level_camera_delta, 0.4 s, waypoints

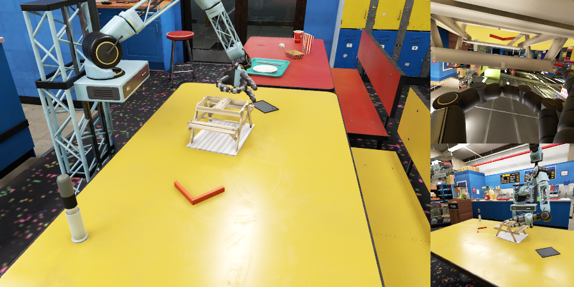R 62 532 1422, -24 19 -95, 97 6 -24, 0, tips 0 -13 158, 30 110 167, 0 9 160, -30 110 168. Base. Camera 729, 0 49 87, 100 1 0

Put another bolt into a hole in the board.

R496511494498498502500t500502499i500500499m500497499r500500500 B500500500
